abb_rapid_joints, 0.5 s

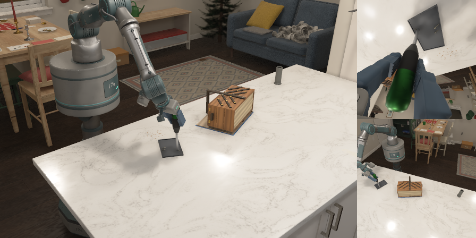R joints 35 63 76 35 61 -137, 599 -239 915, 10 54 -83, -98 18 0, 36. Torso joints 305. Base. Camera 1124 -1556 1674, -31 83 -47, 94 35 -1
MoveAbsJ [34.5,62.7,76.1,35.1,61.0,-137.1], vmax, fine, tool0;
g_MoveTo 35.6;
Set_torso [304.6];
Set_base [0.0,0.0,0.0];

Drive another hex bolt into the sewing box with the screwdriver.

MoveAbsJ [32.6,69.6,60.1,24.0,76.0,-146.2], vmax, fine, tool0;
g_MoveTo 0.0;
Set_base [0.1,0.0,0.0];
